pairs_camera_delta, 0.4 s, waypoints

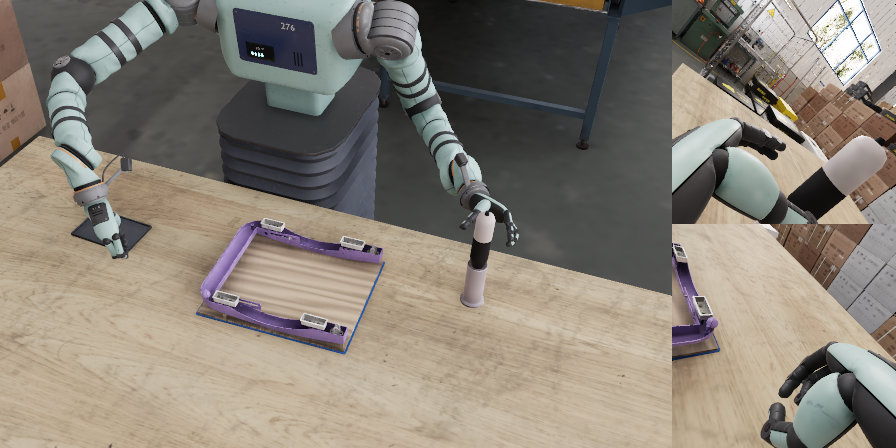R -409 53 1517, 25 66 71, 22 68 -70, 2, tips 15 29 91, 15 50 92, 6 36 62. L 294 16 1517, -37 58 -73, -93 -29 24, 80, tips 13 7 104, 18 -86 105, 4 -86 105. Base. Camera 1132, 1 -77 -64

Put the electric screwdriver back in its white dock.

R: position x=+0 y=+0 z=+0 grip=+1 thumb thumb_x=+0 thumb_y=+0 thumb_z=+0 index index_x=+0 index_y=+0 index_z=+0 middle middle_x=+0 middle_y=+0 middle_z=+0 | L: position x=+9 y=-14 z=+17 rotation rx=-0.2 ry=+0.0 rz=+0.1 grip=-1 thumb thumb_x=+0 thumb_y=+0 thumb_z=+0 index index_x=+0 index_y=+0 index_z=+0 middle middle_x=-1 middle_y=+0 middle_z=+0
